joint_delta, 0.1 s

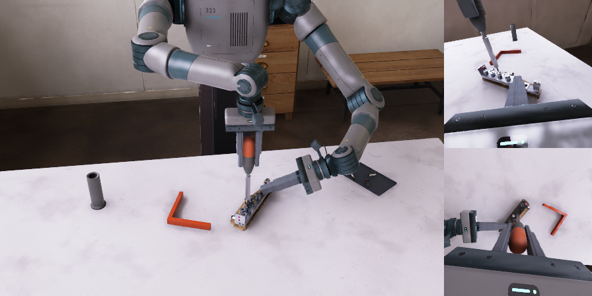R joints 92 3 -89 62 -87 92 58, 694 50 198, -3 0 -100, 3 -100 0, 35. L joints 39 37 -46 81 -65 63 -78, 630 109 42, 3 -92 -39, -100 -3 0, 0. Torso joints 676. Base. Camera 1829 -33 1032, -82 1 -57, 1 100 -1

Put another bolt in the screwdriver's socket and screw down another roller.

R496500498500498496500490 L500500496499495500503500 B500500500
